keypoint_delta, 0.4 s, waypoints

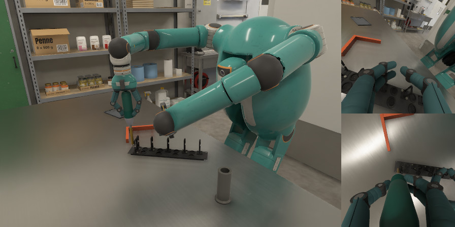R -166 326 873, 5 100 2, 100 -5 3, 26, tips 0 -22 145, 12 20 146, -12 21 146. L -1 396 870, 8 47 88, 97 -23 3, 8, tips 0 13 146, 12 -12 147, -12 -12 147. Base. Camera 1259, -1 36 93, 100 2 0

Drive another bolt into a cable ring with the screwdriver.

R504509499515500500485501499t500527487i500480493m500479492 L501500500503498500495500499t500500500i500500500m500500500 B500500500
